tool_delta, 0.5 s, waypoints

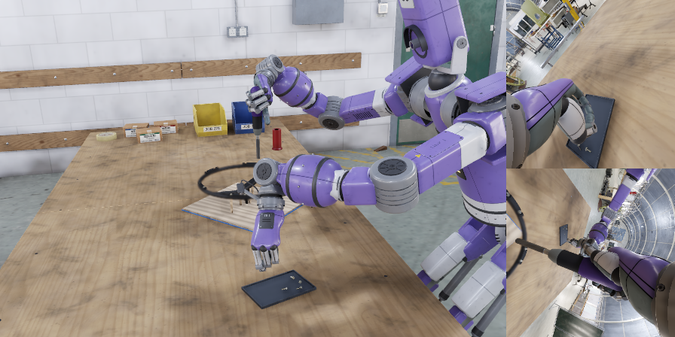R -42 309 1438, -78 39 -49, 56 7 -82, 0, tips 65 95 79, 21 39 85, 5 31 72, -11 25 54. L 9 598 1029, 10 99 9, 23 -11 97, 0, tips 18 -40 106, 19 -52 108, 7 -45 63, -10 -43 56. Base. Camera 646, -1 32 95, 100 4 0

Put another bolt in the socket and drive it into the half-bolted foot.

R499500500500501500500t499500501i500499493m500502492r500504497 L508528477474477570500t501489493i502512491m500500500r500500500 B500500500
